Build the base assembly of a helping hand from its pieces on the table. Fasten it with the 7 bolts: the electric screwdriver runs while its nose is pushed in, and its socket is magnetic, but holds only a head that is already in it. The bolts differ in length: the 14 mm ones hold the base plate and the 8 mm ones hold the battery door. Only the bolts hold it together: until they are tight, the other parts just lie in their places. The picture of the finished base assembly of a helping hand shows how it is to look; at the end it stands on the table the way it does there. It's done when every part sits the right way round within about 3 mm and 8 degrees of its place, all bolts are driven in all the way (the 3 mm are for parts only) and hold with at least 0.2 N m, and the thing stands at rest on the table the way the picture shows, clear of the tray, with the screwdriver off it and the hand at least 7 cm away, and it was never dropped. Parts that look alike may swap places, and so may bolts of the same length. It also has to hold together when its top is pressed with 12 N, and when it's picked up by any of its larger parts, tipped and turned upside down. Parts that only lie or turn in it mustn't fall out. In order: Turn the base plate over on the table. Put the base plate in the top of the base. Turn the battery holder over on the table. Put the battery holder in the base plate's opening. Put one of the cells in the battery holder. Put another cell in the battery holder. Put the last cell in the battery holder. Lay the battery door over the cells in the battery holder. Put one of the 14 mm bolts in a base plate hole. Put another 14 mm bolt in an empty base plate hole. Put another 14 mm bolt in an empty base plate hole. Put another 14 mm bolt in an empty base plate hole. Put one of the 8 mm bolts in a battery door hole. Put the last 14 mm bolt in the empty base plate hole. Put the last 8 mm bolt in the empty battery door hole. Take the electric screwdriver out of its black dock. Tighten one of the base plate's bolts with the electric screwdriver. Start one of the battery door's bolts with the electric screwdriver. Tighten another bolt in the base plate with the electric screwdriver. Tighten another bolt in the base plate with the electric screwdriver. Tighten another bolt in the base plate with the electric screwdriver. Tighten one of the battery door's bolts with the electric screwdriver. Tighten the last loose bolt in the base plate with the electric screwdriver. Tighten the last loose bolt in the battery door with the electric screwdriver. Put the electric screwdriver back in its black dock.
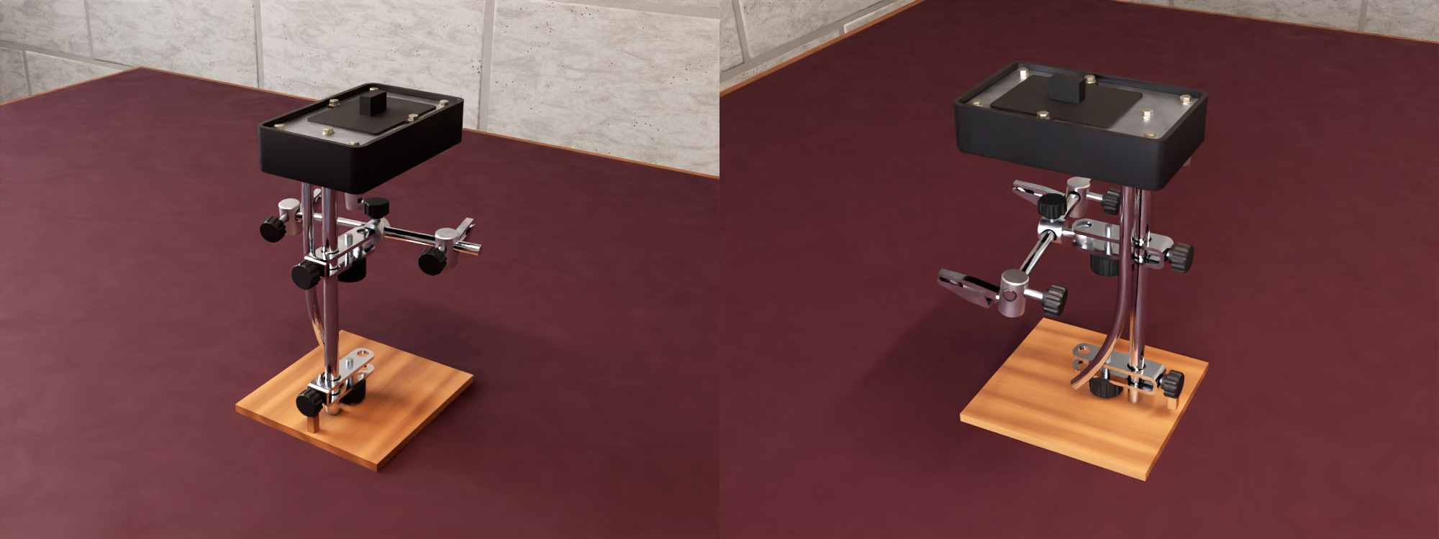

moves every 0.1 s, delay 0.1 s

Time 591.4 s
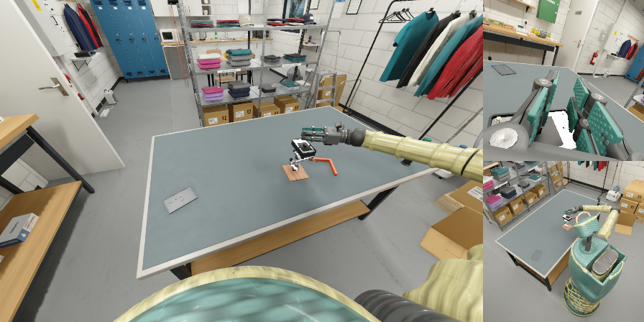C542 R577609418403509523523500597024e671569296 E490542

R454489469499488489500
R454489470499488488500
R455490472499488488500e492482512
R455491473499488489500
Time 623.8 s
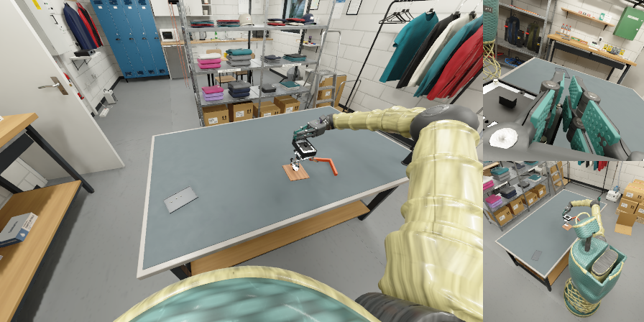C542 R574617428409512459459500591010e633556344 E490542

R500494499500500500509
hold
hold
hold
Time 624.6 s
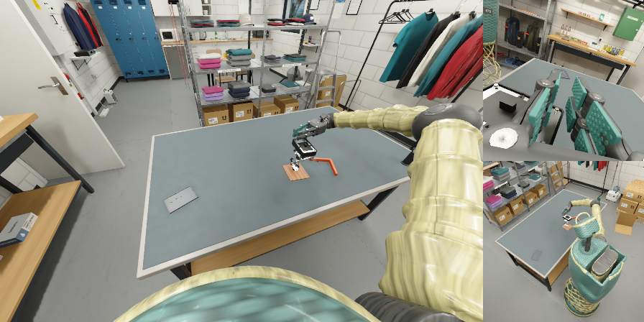C542 R574615428409511459459500591019e633555344 E490542

hold
Re485483508
hold
hold
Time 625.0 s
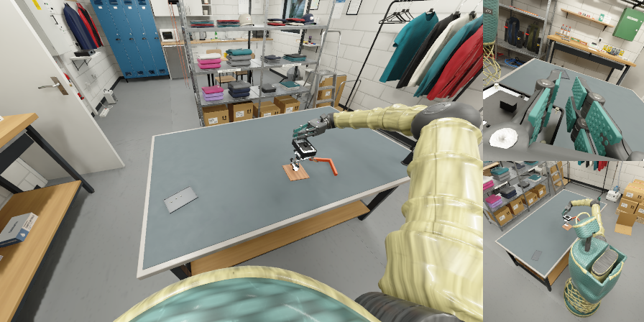C542 R574615428409511459459500591019e631553345 E490542

hold
hold
hold
hold
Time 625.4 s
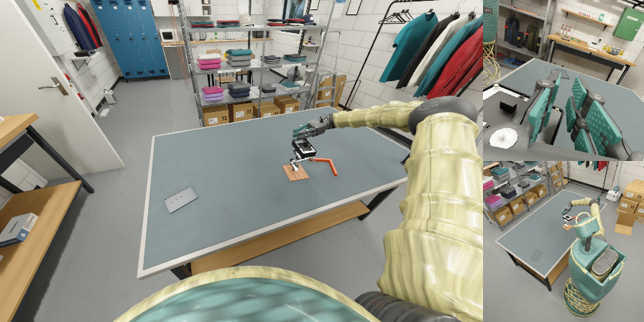C542 R574615428409511459459500591019e630552346 E490542

hold
hold
hold
hold
hold
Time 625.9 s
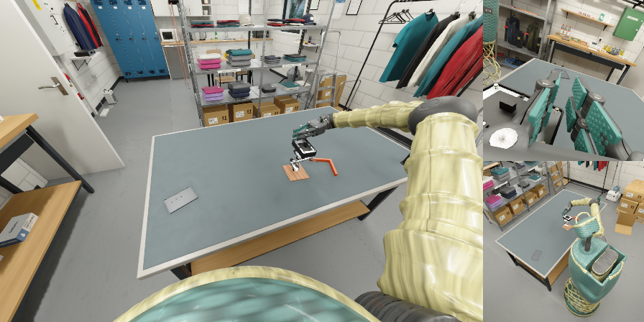C542 R574615428409511459459500591019e630552346 E490542

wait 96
R499499499500500500504
R503492501
R505485502500498499500
R489483495502493495500
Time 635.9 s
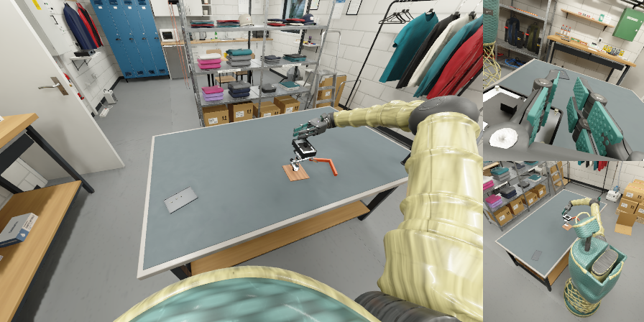C542 R576613429410511459459500591023e630551346 E490542

R468486486505487492500
R454487482506483490500
R450491481507481490500
R449496480508481490500
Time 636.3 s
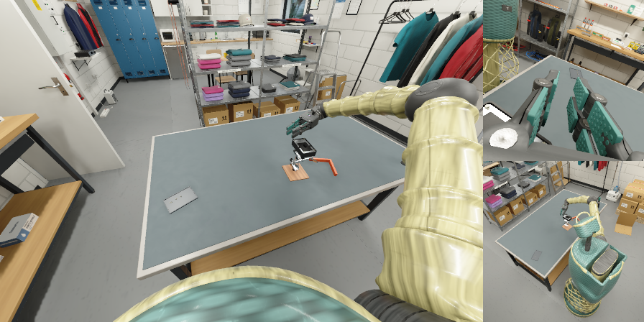C542 R561608423422525443441500581023e622542348 E490542

R451502478508481491500
R452507480509481492500e463481511
R453511483510481492504
R453512483510481492500
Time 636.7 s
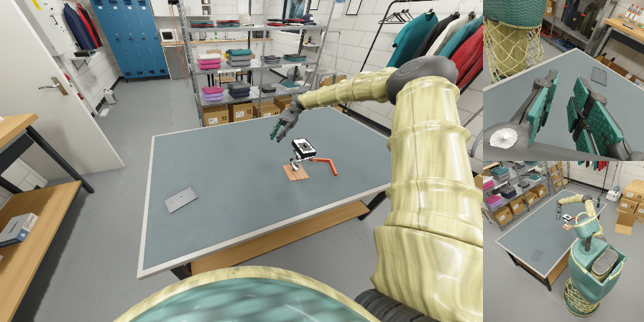C542 R540610414445542428421500561023e607531353 E490542

R455512482511481493500
R456514482511481495500e462486507
R455516482512482496500
R455519483512482496500
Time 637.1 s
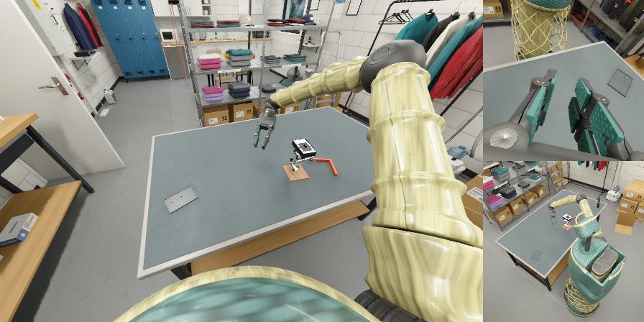C542 R520616407471559424406500535027e589525357 E490542

R455519484512482497500
R455520484512482498500e458492503
R456520485512482499500
R457520484512482500500
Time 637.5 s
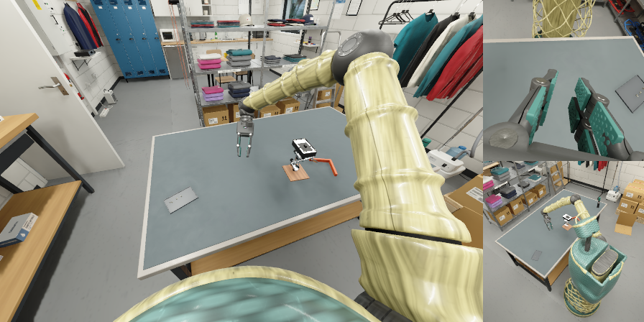C542 R499626399497574432400500504027e565520359 E490542

R456520483513482500505e461493498
R456520482513483501500
R455521482512483503500
R456521482511482503500
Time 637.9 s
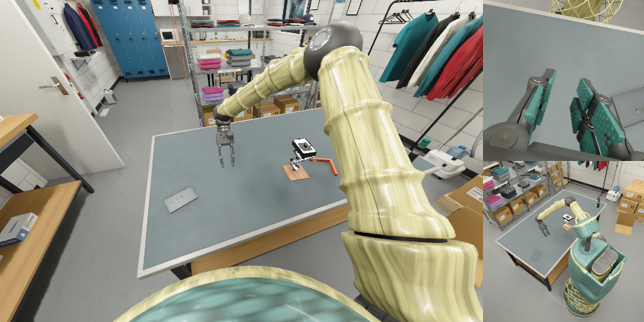C542 R481634392511584446402500480032e552518359 E490542

R456521480512482504500e463496494
R455520481512482505500
R454519482511483506500
R453520483510483507500e465501494
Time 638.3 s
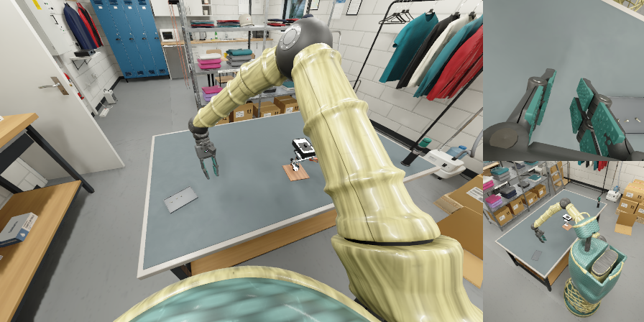C542 R459645383518593468413500451032e530516355 E490542

R453521483510482507500
R454521482510482508500e468504493
R456521482509482508504
R458522483508483509500
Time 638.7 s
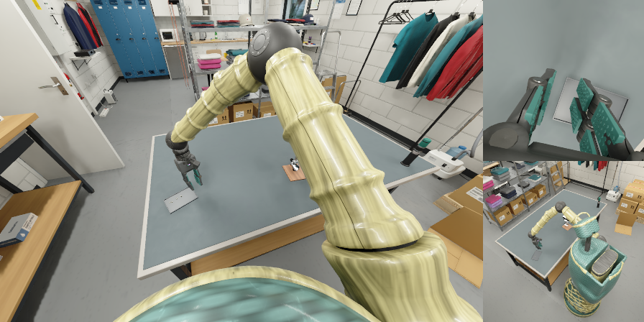C542 R441653377515598484427500431033e519517353 E490542

R461522485507485509497
R475521490505490506500e484510499
R491518496502496503500
R499511500
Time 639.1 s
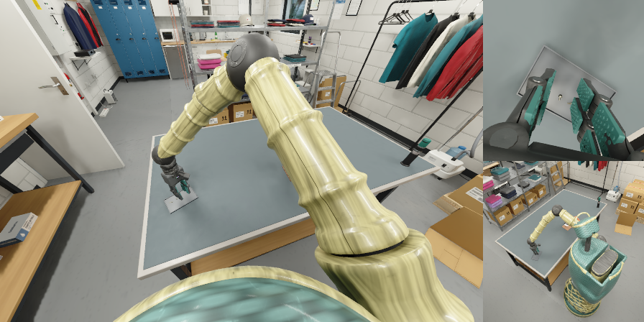C542 R427664371508600495442500418034e507523352 E490542

R501504500500500501500
hold
hold
hold
